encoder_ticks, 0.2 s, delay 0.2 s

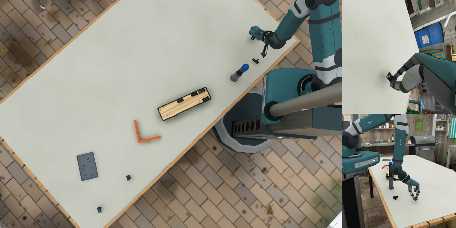R joints -28 55 134 -52 -36, 432 187 45, 33 -23 -92, 56 83 0, 7, tips 16 29 124, 17 57 126, 6 45 63. Torso joints 710. Base. Camera -237 626 1386, 11 1 -99, 10 -99 1
1732,2674,3569,1459,1637,7,16,29,124,17,57,126,6,45,63,710,0,0,2048

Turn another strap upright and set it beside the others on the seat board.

1733,2665,3575,1462,1636,0,17,39,121,18,47,122,6,44,63,710,0,0,2048
